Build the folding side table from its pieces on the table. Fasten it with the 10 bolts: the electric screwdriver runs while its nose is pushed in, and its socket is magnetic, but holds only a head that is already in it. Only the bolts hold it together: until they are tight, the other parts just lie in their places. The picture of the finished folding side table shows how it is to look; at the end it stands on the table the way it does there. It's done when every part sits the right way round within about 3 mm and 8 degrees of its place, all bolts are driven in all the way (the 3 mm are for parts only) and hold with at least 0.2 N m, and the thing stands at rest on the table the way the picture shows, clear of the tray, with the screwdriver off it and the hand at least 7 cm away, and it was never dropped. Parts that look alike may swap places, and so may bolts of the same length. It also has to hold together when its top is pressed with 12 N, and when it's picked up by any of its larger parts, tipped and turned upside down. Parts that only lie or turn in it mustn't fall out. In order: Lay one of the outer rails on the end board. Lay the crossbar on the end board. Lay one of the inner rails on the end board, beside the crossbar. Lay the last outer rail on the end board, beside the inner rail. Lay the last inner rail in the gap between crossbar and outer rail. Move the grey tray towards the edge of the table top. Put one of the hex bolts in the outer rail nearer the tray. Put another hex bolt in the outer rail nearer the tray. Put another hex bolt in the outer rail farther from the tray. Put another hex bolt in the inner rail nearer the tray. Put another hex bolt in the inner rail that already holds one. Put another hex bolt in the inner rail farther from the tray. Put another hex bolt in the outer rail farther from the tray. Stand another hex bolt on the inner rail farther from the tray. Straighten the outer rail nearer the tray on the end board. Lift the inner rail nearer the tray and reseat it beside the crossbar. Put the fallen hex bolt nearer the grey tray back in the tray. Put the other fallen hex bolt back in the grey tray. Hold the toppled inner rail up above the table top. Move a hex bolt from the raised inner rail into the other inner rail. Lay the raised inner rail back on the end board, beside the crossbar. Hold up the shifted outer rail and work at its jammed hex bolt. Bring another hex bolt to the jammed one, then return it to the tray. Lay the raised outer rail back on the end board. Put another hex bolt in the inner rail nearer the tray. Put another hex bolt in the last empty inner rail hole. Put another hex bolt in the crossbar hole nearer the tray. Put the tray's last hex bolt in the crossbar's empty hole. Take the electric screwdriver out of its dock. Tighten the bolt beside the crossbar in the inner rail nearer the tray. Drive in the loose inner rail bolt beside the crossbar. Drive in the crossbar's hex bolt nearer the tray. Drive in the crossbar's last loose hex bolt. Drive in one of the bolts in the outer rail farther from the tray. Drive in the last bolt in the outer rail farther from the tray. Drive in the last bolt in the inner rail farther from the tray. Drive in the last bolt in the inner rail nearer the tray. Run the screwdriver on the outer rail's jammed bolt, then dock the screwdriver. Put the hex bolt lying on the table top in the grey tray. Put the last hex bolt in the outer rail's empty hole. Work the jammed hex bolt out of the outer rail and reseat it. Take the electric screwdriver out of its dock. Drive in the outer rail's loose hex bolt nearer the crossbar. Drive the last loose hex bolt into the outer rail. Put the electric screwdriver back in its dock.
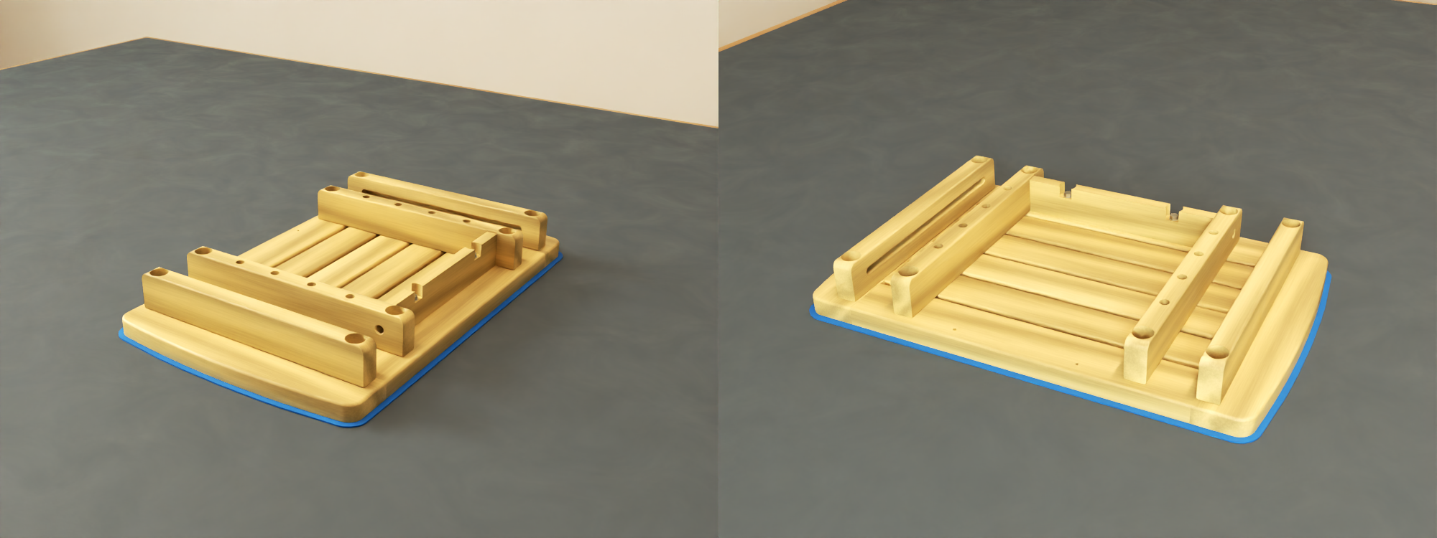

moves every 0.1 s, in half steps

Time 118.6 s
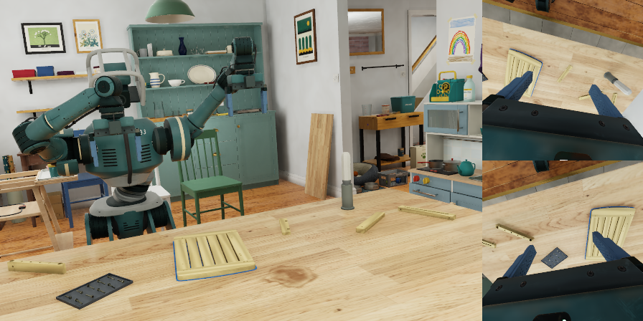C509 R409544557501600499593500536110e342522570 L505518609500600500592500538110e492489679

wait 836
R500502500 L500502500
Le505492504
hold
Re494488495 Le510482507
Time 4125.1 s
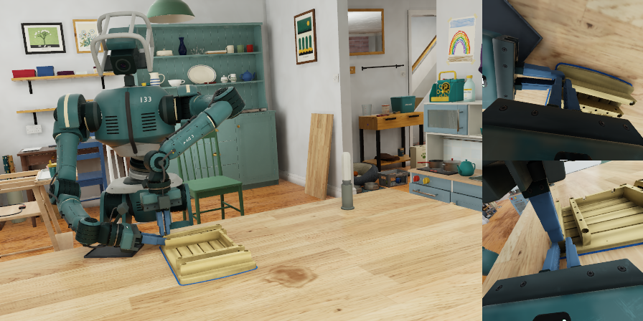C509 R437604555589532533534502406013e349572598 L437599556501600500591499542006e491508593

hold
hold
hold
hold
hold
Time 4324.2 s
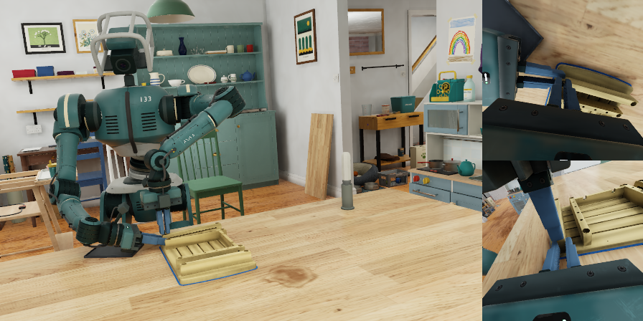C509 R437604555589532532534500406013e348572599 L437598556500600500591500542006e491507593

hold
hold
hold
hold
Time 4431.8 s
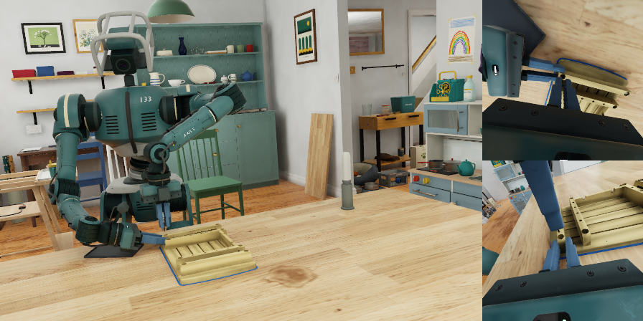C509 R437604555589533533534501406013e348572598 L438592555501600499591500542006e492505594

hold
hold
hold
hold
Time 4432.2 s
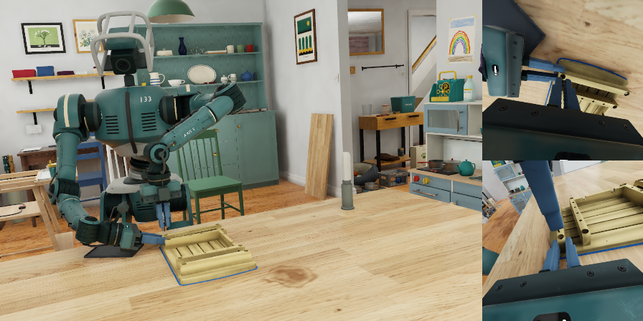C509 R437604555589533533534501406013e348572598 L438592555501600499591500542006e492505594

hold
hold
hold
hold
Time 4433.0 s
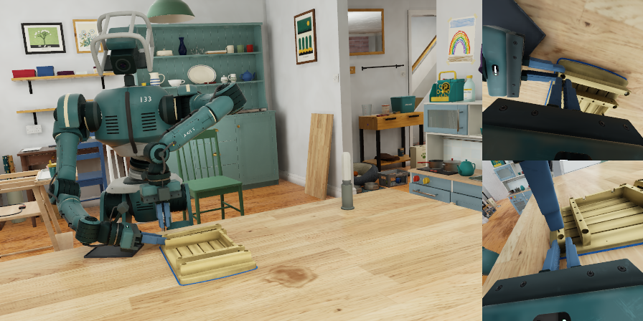C509 R437604555589533533534501406013e348572598 L438592555501600499591500542006e492505594

hold
hold
hold
hold
hold
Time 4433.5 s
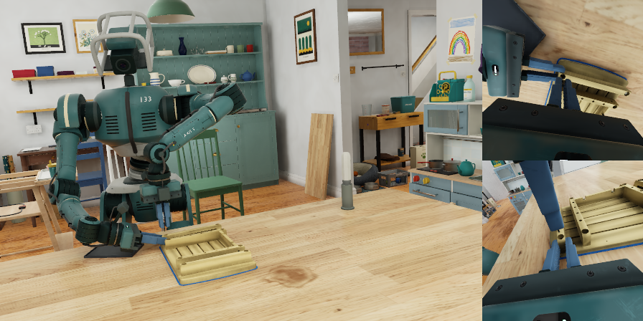C509 R437604555589533533534501406013e348572598 L438592555501600499591500542006e492505594

hold
hold
hold
hold
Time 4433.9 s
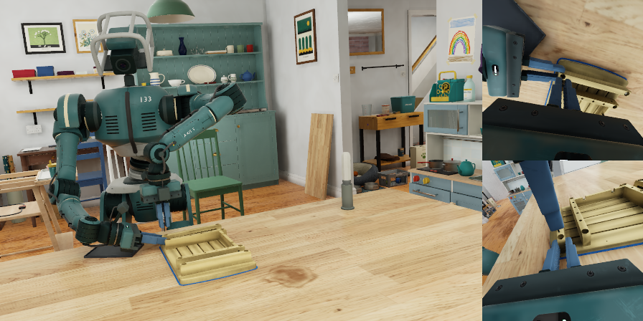C509 R437604555589533533534501406013e348572598 L438592555501600499591500542006e492505594

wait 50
R501500498500502500500
hold
hold
R498500499500504500500
hold
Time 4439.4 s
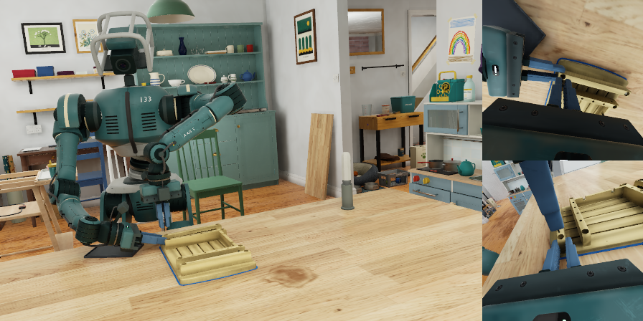C509 R437604555589533532534502406013e348572599 L438592555501600499591500542006e492505594

R500500497500504500500
R501500498500504500500
hold
hold
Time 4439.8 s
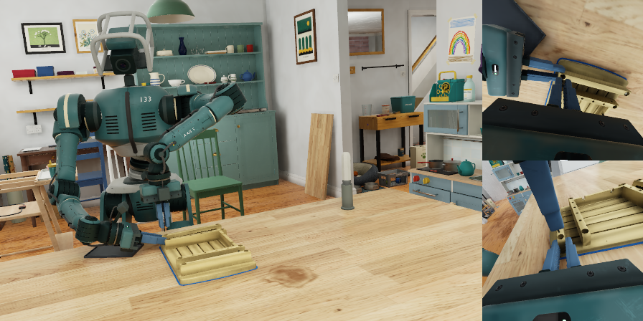C509 R437603555589533532533502406013e348572599 L438592555501600499591500542006e492505594

hold
hold
hold
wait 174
R500500500
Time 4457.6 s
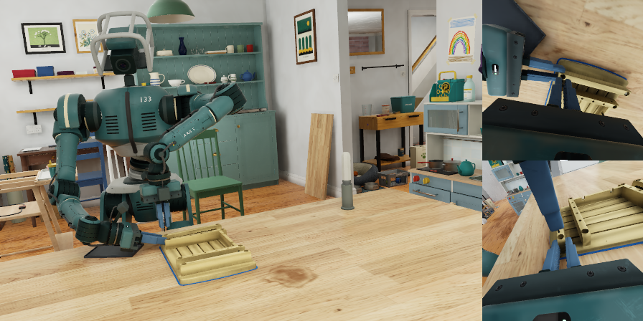C509 R437603555589533531533502406013e348572599 L438592555501600499591500542006e492505594

R500500500498500499500
hold
R500500500500498500500
hold
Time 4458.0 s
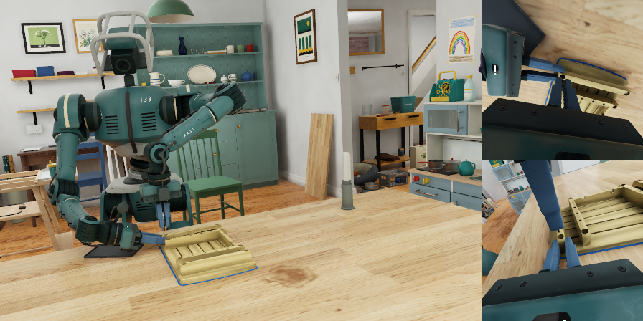C509 R437604555589533532533501406013e348572599 L438592555501600499591500542006e492505594

R501500498
hold
hold
hold
hold
hold
R500500500500500500500
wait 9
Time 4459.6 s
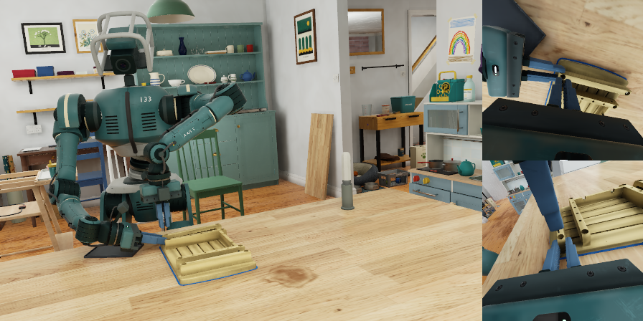C509 R437604555589533532534501406013e348572599 L438592555501600499591500542006e492505594

hold
hold
R500500500501500498500
hold
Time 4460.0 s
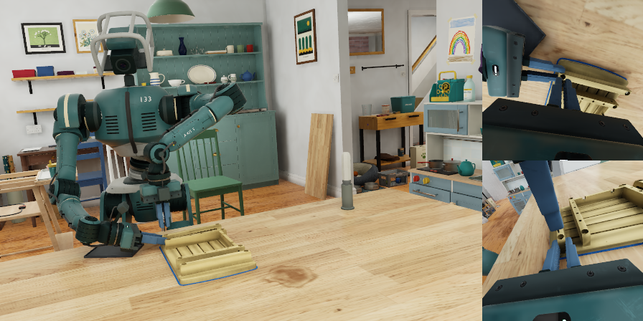C509 R437604555589533532534501406013e348572599 L438592555501600499591500542006e492505594

hold
hold
R500500500500500497500
hold
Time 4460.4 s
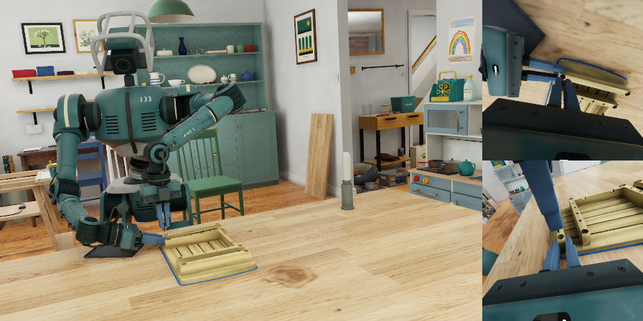C509 R437604555589532533534501406013e349572599 L438592555501600499591500542006e492505594

hold
hold
hold
hold
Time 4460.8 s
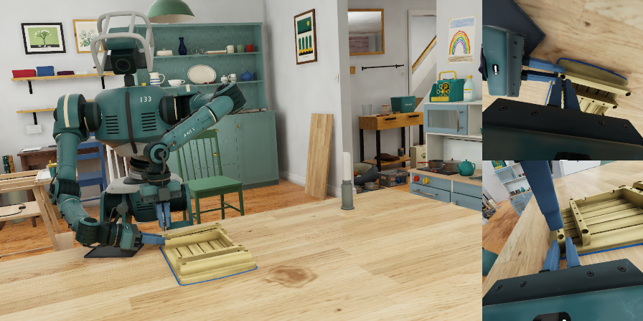C509 R437604555589531532534501406013e349572599 L438592555501600499591500542006e492505594

hold
hold
hold
hold
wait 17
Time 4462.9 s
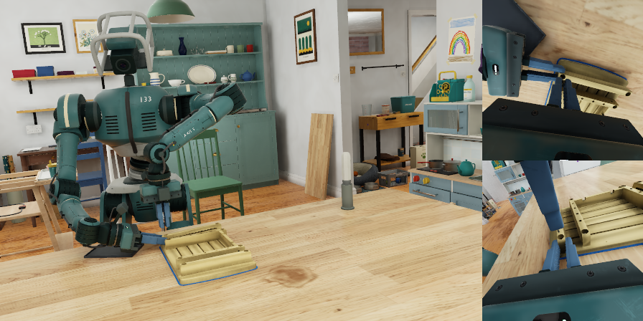C509 R437604555589531532534501406013e349572599 L438592555501600499591500542006e492505594

hold
hold
hold
hold
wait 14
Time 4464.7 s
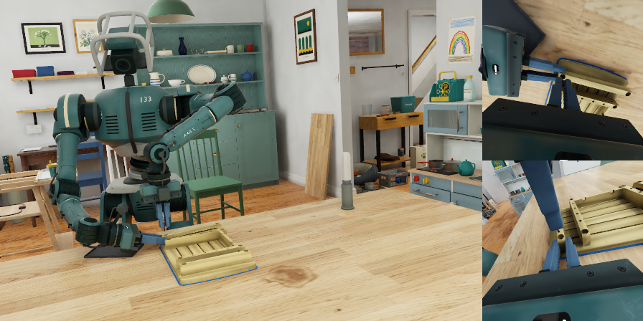C509 R437604555589531532534501406013e349572599 L438592555501600499591500542006e492505594

hold
hold
hold
hold
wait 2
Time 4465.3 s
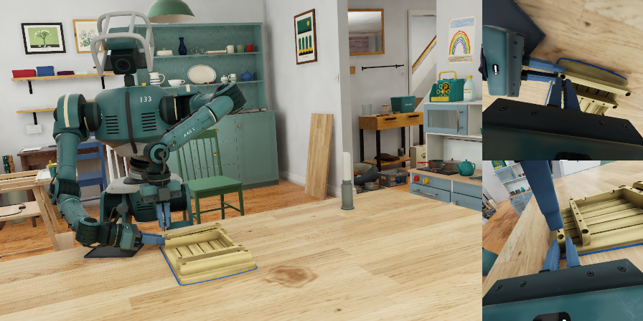C509 R437604555589531532534501406013e349572599 L438592555501600499591500542006e492505594

hold
hold
hold
hold
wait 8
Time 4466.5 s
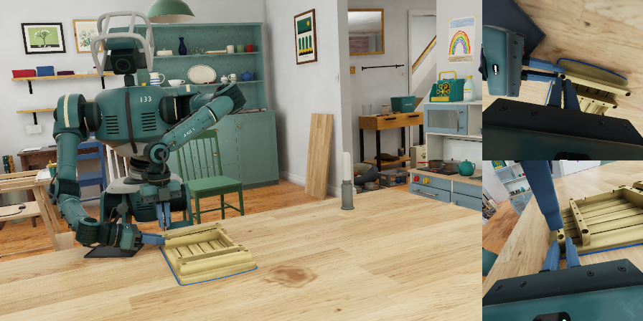C509 R437604555589531532534501406013e349572599 L438592555501600499591500542006e492505594

hold
hold
hold
hold
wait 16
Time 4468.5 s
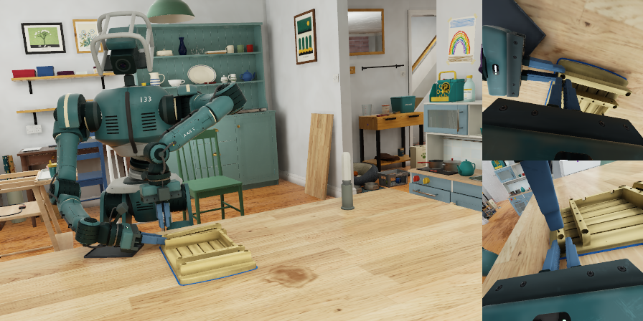C509 R437604555589531532534501406013e349572599 L438592555501600499591500542006e492505594

hold
hold
hold
hold
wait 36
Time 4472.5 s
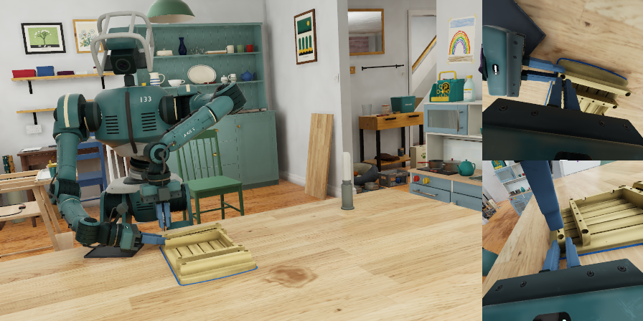C509 R437604555589531532534501406013e349572599 L438592555501600499591500542006e492505594

hold
hold
hold
hold
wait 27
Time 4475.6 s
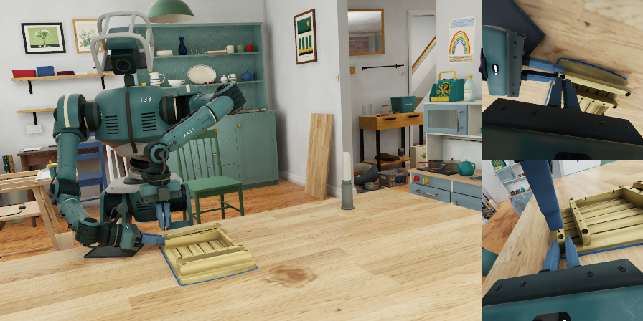C509 R437604555589531532534501406013e349572599 L438592555501600499591500542006e492505594

hold
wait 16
R500502500500502500500
hold
hold
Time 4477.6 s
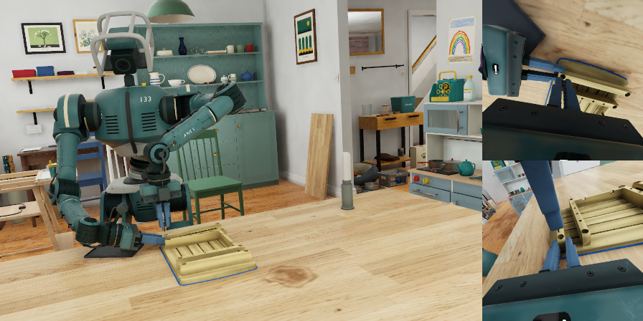C509 R437604555590531532533501406013e348572599 L438592555501600499591500542006e492505594

R500500500
hold
R500500500500502500500
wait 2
R500502500
R500502500500502500500
hold
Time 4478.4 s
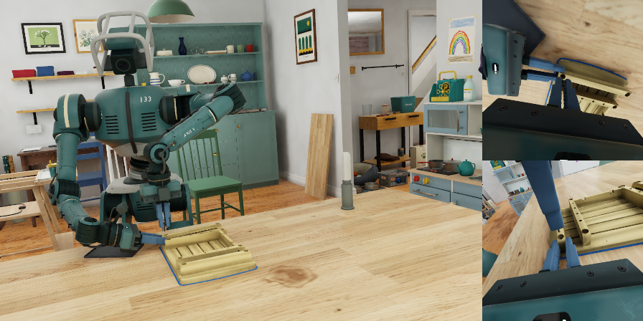C509 R437604555590531532533501406013e348572599 L438592555501600499591500542006e492505594

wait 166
R500502500500500500500
hold
hold
R500502500500498500500
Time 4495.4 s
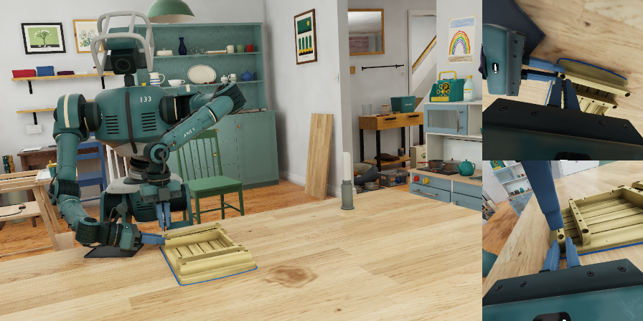C509 R437604555590531531533501406013e348573599 L438592555501600499591500542006e492505594

hold
hold
hold
hold
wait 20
